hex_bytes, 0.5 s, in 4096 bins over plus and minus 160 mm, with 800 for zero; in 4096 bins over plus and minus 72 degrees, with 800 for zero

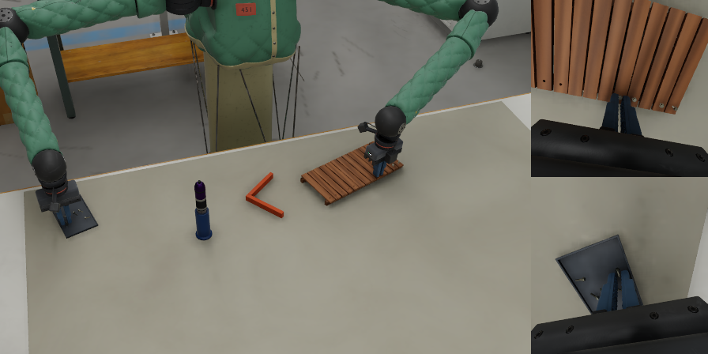R -574 1342 1271, 0 100 0, -91 0 -42, 9. L 359 1318 1458, -3 100 7, 83 -2 56, 6. Base. Camera 1357, 0 68 74, 100 -1 0

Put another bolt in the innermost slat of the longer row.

8048008008047FD7F1FFF7FD7FC8047FF7FA7FFCF2800800800
